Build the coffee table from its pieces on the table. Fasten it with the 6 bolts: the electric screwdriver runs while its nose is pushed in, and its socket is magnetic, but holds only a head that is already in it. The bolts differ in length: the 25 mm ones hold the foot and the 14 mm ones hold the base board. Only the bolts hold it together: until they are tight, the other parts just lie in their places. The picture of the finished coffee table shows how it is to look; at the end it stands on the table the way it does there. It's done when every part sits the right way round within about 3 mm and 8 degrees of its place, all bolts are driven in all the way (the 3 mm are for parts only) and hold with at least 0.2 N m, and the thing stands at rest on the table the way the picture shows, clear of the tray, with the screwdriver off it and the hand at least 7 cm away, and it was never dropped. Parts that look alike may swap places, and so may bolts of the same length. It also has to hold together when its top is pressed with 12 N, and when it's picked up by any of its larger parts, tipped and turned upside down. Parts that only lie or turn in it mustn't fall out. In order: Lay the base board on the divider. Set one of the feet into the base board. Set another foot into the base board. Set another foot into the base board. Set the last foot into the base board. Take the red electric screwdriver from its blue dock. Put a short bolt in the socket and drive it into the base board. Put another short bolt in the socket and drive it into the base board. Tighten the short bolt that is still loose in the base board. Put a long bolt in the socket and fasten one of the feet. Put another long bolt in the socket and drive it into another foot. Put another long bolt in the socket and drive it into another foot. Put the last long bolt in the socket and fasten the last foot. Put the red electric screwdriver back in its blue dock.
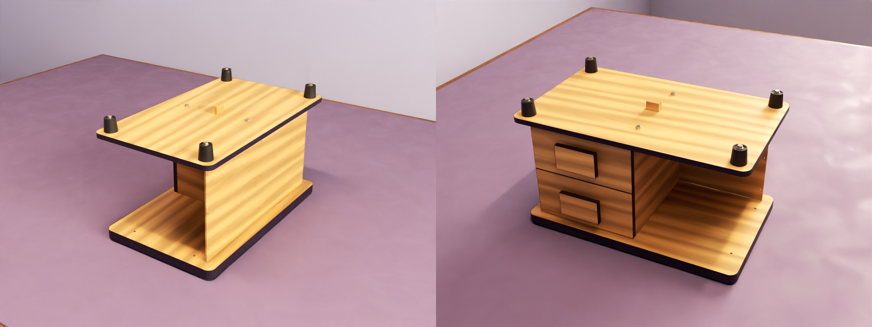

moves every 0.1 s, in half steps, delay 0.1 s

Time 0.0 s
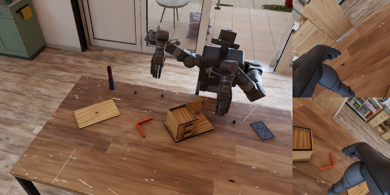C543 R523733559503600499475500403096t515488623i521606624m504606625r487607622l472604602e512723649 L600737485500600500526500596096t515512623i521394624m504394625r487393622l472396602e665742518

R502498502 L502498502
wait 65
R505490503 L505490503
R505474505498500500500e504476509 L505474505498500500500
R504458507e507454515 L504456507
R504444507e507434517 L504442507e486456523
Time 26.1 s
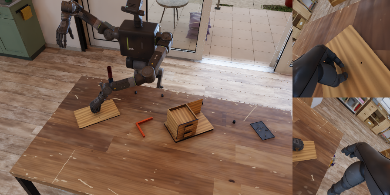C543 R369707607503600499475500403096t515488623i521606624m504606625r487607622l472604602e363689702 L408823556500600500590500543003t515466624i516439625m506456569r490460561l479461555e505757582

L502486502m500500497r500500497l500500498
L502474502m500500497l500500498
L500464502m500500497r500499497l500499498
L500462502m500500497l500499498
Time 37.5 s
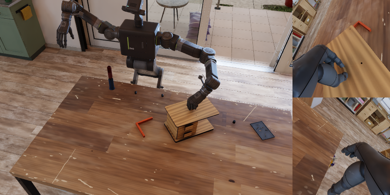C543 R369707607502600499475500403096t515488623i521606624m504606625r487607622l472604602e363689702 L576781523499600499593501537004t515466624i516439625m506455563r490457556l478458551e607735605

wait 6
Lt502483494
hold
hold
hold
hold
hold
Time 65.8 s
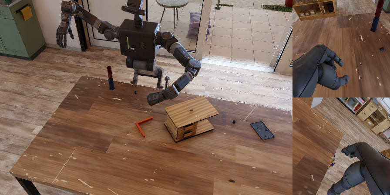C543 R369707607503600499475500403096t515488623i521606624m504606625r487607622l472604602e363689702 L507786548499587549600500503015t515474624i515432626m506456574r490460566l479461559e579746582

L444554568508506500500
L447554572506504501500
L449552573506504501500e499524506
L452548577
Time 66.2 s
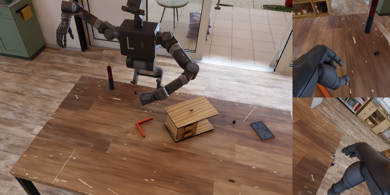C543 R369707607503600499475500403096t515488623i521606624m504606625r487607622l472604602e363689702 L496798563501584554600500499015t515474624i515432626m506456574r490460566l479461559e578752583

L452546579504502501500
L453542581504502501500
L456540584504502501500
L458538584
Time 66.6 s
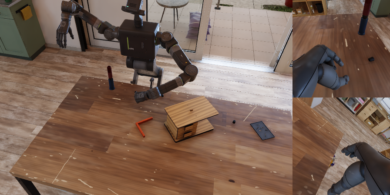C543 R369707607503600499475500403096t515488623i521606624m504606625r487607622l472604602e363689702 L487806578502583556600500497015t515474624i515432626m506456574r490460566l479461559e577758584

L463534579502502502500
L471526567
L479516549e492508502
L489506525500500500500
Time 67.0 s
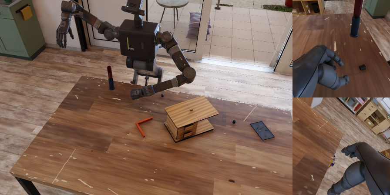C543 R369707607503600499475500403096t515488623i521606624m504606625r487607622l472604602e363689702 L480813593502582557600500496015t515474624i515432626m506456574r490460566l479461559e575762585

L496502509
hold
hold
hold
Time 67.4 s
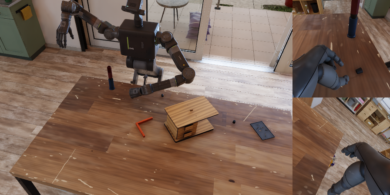C543 R369707607503600499475500403096t515488623i521606624m504606625r487607622l472604602e363689702 L479813595502582558600500496015t515474624i515432626m506456574r490460566l479461559e574762585

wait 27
L501502506
L501508514500498500500
L502516530
L501522545500496500500
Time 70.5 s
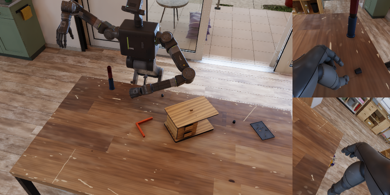C543 R369707607503600499475500403096t515488623i521606624m504606625r487607622l472604602e363689702 L478815598502582557600500497015t515474624i515432626m506456574r490460566l479461559e575763586

L501528555500496500500
L500530551500496502500
L500528541
L502524522500498500500
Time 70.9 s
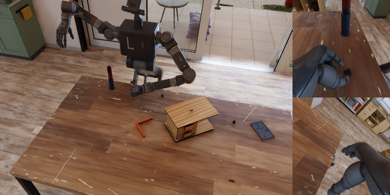C543 R369707608503600499475500403096t515488623i521606624m504606625r487607622l472604602e363689702 L478822609500582558600501499015t515474624i515432626m506456574r490460566l479461559e577767589

L502514508
L502508502
hold
hold
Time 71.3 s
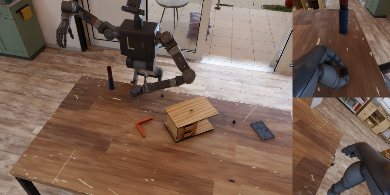C543 R369707607503600499475500403096t515488623i521606624m504606625r487607622l472604602e363689702 L478823610500582558600500500015t515474624i515432626m506456574r490460566l479461559e577768590

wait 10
L502500500
L504502499
L504506499
L502506500
L502506500
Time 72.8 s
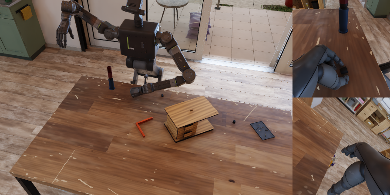C543 R369707607503600499475500403096t515488623i521606624m504606625r487607622l472604602e363689702 L479825610500582558600500500015t515474624i515432626m506456574r490460566l479461559e577768590

L502506498
L502498500
L502498500
hold
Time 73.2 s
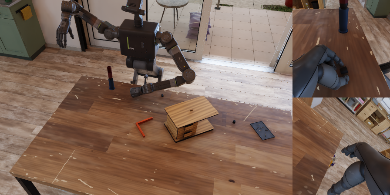C543 R369707607503600499475500403096t515488623i521606624m504606625r487607622l472604602e363689702 L479824610500582558600500500015t515474624i515432625m506456574r490460566l479461559e577768590

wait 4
L502498500i500500499
Lt500498500i500504499
Lt500496500i500505500
L502498500t500495500i500503500
Lt499496500i500504500
Lt499496500i500505500
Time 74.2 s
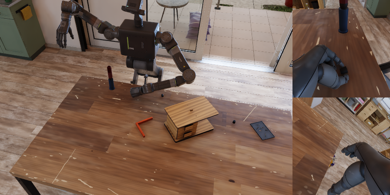C543 R369707607503600499475500403096t515488623i521606624m504606625r487607622l472604602e363689702 L479824610500582558600500500009t515470624i515436625m506456574r490460566l479461559e577768590

Lt499496500i500504500
Lt500496500
Lt501497499i501503499m500500499
Lt501495498i501506498m500500497r500500497l501499498
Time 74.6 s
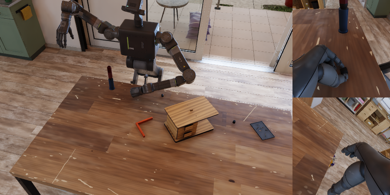C543 R369707607503600499475500403096t515488623i521606624m504606625r487607622l472604602e363689702 L479824610500582558600500500005t515468625i515439626m506456574r490460566l479461559e577768590

hold
Lt501493498i501506498m500500497r500500497l501500497
Li501506499m500500497r500500497l500500498
Lm500500497l500500498
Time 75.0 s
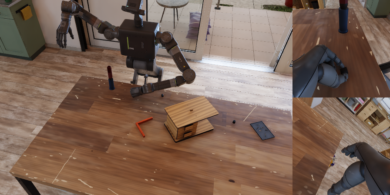C543 R369707607503600499475500403096t515488623i521606624m504606625r487607622l472604602e363689702 L479824610500582558600500500004t515468624i516440625m506456571r490460563l479461557e577768590

Lm500500497r500499497l500500498
Lm500500497l500499498
hold
Lr500499499
hold
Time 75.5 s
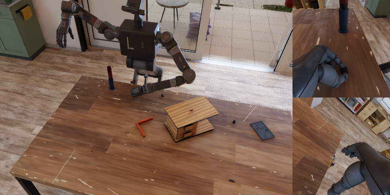C543 R369707607503600499475500403096t515488623i521606624m504606625r487607622l472604602e363689702 L479824610500582558600500500004t515468624i516440626m507456567r490458559l479459554e577768590

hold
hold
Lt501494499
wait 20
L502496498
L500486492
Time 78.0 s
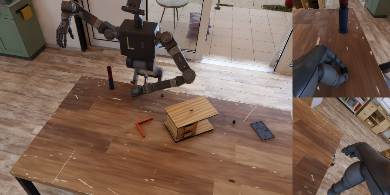C543 R369707607503600499475500403096t515488623i521606624m504606625r487607622l472604602e363689702 L479824610500582558600500500004t515468624i516440626m507456567r490458559l479459554e577768590

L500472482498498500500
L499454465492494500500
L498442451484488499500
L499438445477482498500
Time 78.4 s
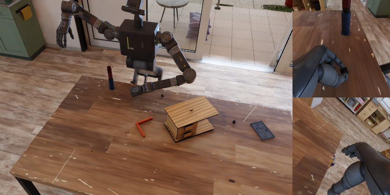C543 R369707607503600499475500403096t515488623i521606624m504606625r487607622l472604602e363689702 L478817605498584554600500503004t515468624i516440626m507456567r490458559l479459554e579763588

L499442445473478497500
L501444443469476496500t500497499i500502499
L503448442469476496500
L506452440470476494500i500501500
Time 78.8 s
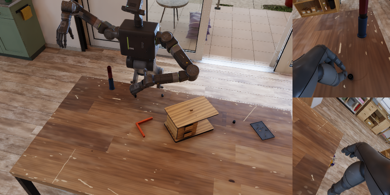C543 R369707607503600499475500403096t515488623i521606624m504606625r487607622l472604602e363689702 L478805591493594532598500521000t516461623i517446624m507456566r490458559l479459554e582755586

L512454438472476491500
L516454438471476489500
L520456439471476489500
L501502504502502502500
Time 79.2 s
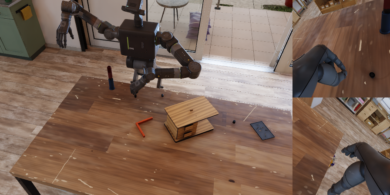C543 R369707607503600499475500403096t515488623i521606624m504606625r487607622l472604602e363689702 L480797579495599514593500536000t516461623i517447624m507456566r490458559l479459554e583749585

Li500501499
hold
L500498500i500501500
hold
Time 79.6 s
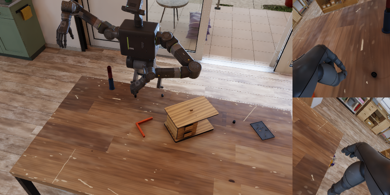C543 R369707607503600499475500403096t515488623i521606624m504606625r487607622l472604602e363689702 L479798581494598518595500533000t516461623i517447624m507456566r490458559l479459554e583751586

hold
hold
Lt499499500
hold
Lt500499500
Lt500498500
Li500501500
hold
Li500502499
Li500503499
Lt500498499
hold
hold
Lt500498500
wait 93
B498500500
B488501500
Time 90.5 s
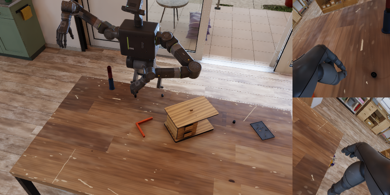C543 R369707607503600499475500403096t515488623i521606624m504606625r487607622l472604602e363689702 L479798581494598518595500533000t515460623i517448624m507456566r490458559l479459554e583751586

B474503500
B463505501
B461505501
B468504500
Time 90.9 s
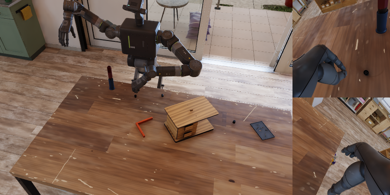C543 R375706621502600498475499403096t515488623i521606624m504606625r487607622l472604602e368690715 L485798595494598517595500533000t515460623i517448624m507456566r490458559l479459554e589751599

B483503500
hold
hold
hold
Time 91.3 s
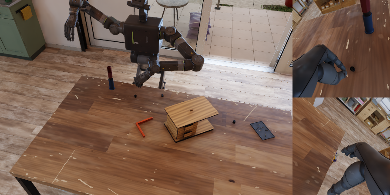C543 R376707623503600499475500403096t515488623i521606624m504606625r487607622l472604602e370688718 L486799598494598518594500533000t515460623i517448624m507456566r490458559l479459554e590751603

hold
hold
hold
hold
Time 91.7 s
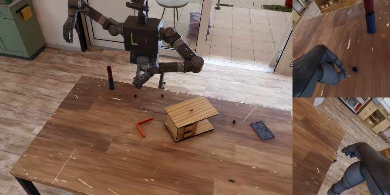C543 R376707625503600499475499403096t515488623i521606624m504606625r487607622l472604602e370689719 L487798598494598518595500533000t515460623i517448624m507456566r490458559l479459554e590751603

hold
hold
hold
hold
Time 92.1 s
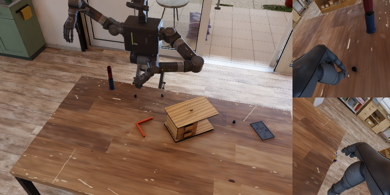C543 R376707624503600499475500403096t515488623i521606624m504606625r487607622l472604602e370689719 L487798598494598518594500533000t515460623i517448624m507456566r490458559l479459554e590751603

hold
hold
hold
hold
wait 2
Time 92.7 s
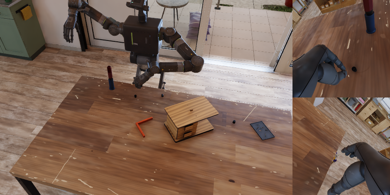C543 R376707624503600499475500403096t515488623i521606624m504606625r487607622l472604602e370689719 L487798598494598518595500533000t515460623i517448624m507456566r490458559l479459554e590751603

hold
L504500497
L509506492504502501500t500503500i500497500m500500502r500500502l500500501
L517514482511502504500t500510501i499489501m500499504r500502504l500501504
L524526469522504508500t500514501i499485501m500500504r500502504
L524534456529504511500r500502504l500500503
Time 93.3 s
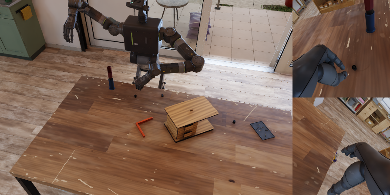C543 R376707624503600499475500403096t515488623i521606624m504606625r487607622l472604602e370689719 L489801595492596526595500531006t515468624i516438625m507456570r490460563l479460557e592751604

L511540453531504510500i499494500m500500502r500500502l500500502
L493542456533506512500m500500502r500500502
L473540467533506512500m500500502r500499502l500501501
L462536475529506511500m500500502
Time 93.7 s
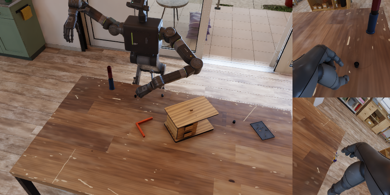C543 R376707624503600499475500403096t515488623i521606624m504606625r487607622l472604602e370689719 L488809587486587548596501527015t515474624i515432625m507456572r490460565l478460559e586758603

L466528484520504506500
L478516490511502502500
L491506496504500501500
hold
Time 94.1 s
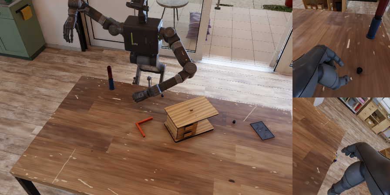C543 R376707624503600499475500403096t515488623i521606624m504606625r487607622l472604602e370689719 L483814585484581557597501525015t515475624i515432625m507456574r490460566l478461559e578763601

hold
hold
hold
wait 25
L501502506
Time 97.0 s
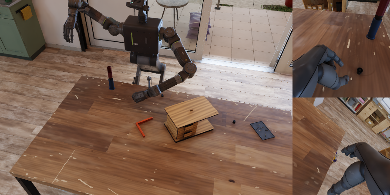C543 R376707624503600499475500403096t515488623i521606624m504606625r487607622l472604602e370689719 L483814585484581557597501526015t515475624i515432625m507456574r490460566l478461559e579763601

L500506512
L496514523
L493524534
L490530541
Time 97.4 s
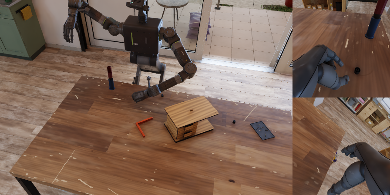C543 R376707624503600499475500403096t515488623i521606624m504606625r487607622l472604602e370689719 L482817590484581557597501526015t515475624i515432625m507456574r490460566l478461559e579765603

L490530541
L491526536e501508504
L493520528
L496514521
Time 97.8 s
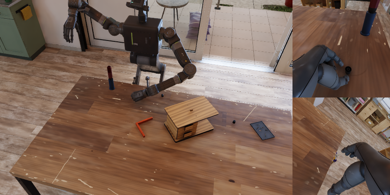C543 R376707624503600499475500403096t515488623i521606624m504606625r487607622l472604602e370689719 L479823598484581557597501526015t515475624i515432625m507456574r490460566l478461559e579767604

L497512517
L498508511
hold
hold
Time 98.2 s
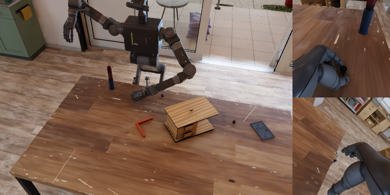C543 R376707624503600499475500403096t515488623i521606624m504606625r487607622l472604602e370689719 L479824599484581557597501526015t515475624i515432625m507456574r490460566l478461559e579768604

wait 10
Lt500498500
Lt500494500i500504500
hold
Lt499495500i500504500
Lt499495500i500504500
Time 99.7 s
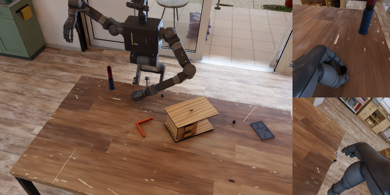C543 R376707624503600499475500403096t515488623i521606624m504606625r487607622l472604602e370689719 L479824599484581557597501526008t515469625i515436625m507456574r490460566l478461559e579768604

Lt500496500i501504500
Li500504500
Lt500497499i500503499r500500499
Lt501494498i501505498m500501497r500500497l501500498
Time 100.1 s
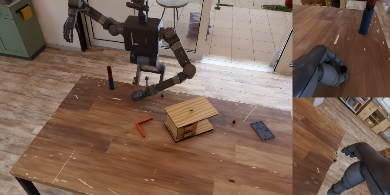C543 R376707624503600499475500403096t515488623i521606624m504606625r487607622l472604602e370689719 L479824599484581557597501526005t515467625i515438626m507456574r490460566l478461559e579768604

Li501505498m500500497
Lt501493498i501506499m500500497r500500497l501499497
Lm500500497r500500497
Lm500500497l500500498
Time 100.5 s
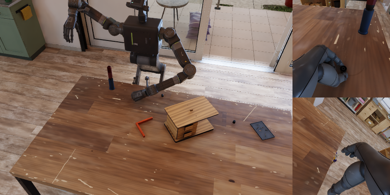C543 R376707624503600499475500403096t515488623i521606624m504606625r487607622l472604602e370689719 L479824599484581557597501526004t515466624i516438626m507456569r490459562l479460556e579768604

Li501507498m500500497r500500497l500500498
Lr500499498
Lm500500498l500499499
Lr499499499l500499499
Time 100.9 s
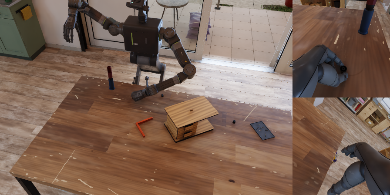C543 R376707624503600499475500403096t515488623i521606624m504606625r487607622l472604602e370689719 L479824599484581557597501526004t515466624i516438626m507456566r490459559l479459554e579768604

hold
L502494502493500497500
L500490502485500495500
L501488504474500493500
L501488504467500490500
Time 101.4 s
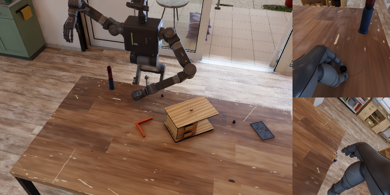C543 R376707624503600499475500403096t515488623i521606624m504606625r487607622l472604602e370689719 L479823600487587548597500526004t515466624i516438626m507456566r490459559l478459553e580765603

L501490506464500491500
L499494506464500491500
L499496506464500491500
L499498506463502489500
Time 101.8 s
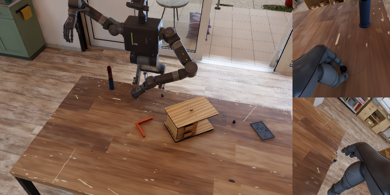C543 R376707624503600499475500403096t515488623i521606624m504606625r487607622l472604602e370689719 L479823600493596527597500526004t515466624i516438625m507456566r490459559l478459553e581761602

L500498508463502489500
L500498508464500491500
L499498506464500491500
L499498506463500489500e482516500
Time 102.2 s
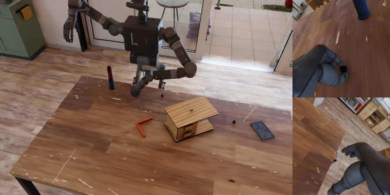C543 R376707624503600499475500403096t515488623i521606624m504606625r487607622l472604602e370689719 L479823601500600501597500525004t515466624i516438625m507456566r490459559l478459553e579764602

L499500506463500489500
L499502506464500491500
L501502506464500491500
L499500506463500489500
